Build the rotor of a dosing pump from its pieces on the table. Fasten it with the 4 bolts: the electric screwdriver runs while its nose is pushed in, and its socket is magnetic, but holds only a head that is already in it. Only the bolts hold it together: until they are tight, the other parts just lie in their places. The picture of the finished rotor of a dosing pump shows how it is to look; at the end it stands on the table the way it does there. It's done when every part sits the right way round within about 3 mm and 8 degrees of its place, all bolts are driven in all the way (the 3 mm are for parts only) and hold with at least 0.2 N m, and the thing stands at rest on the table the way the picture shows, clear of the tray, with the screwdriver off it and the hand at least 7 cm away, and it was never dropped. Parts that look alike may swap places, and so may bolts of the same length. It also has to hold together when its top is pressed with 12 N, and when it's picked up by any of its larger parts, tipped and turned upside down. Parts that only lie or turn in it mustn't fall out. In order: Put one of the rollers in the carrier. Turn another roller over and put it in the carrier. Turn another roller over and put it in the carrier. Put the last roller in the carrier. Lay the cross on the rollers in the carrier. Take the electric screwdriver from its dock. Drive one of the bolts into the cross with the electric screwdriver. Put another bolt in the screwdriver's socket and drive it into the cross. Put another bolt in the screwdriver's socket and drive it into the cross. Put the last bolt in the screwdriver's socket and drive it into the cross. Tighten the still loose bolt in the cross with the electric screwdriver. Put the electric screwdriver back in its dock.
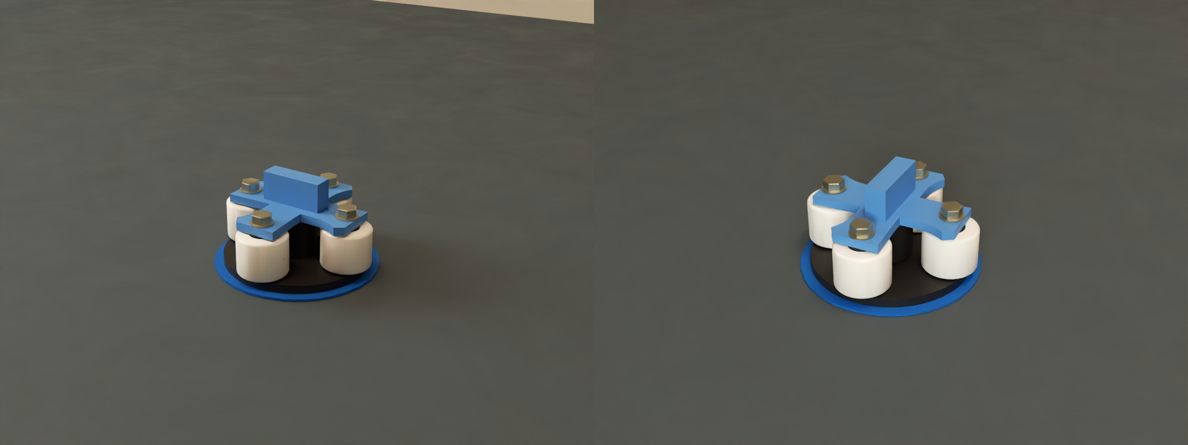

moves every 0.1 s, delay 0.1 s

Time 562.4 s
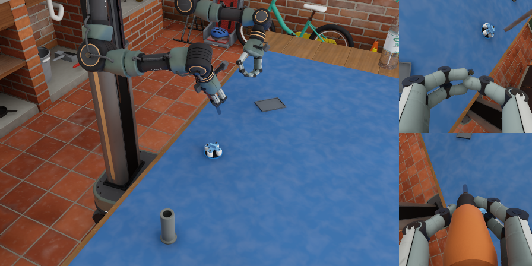C538 R517672519521583551568526431021t500480645i512520646m488517646e428634512 L550691583474575440417450474000t500505629i512495630m488496630e493639647

R529473546506500498500
R529472545506500498500
R530472544506500498500
R527474540505500498500
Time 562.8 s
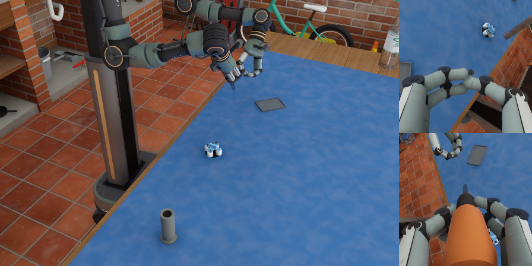C538 R530661538523578558568530433021t500480645i512520646m488517646e442639526 L550691583474575440417450474000t500505629i512495630m488496630e492639647

R522477535504500498500
R515483525503500498500
R507490513
hold
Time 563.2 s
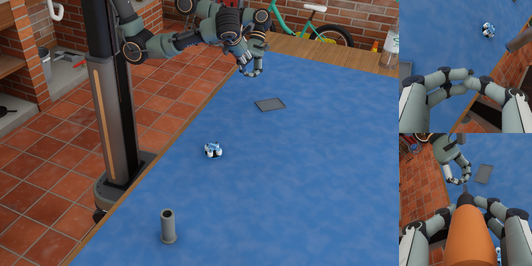C538 R539653551525574563569532435021t500480645i512520646m488517646e454639539 L551691584474575440417450474000t500505629i512495630m488496630e492639647

hold
hold
hold
hold
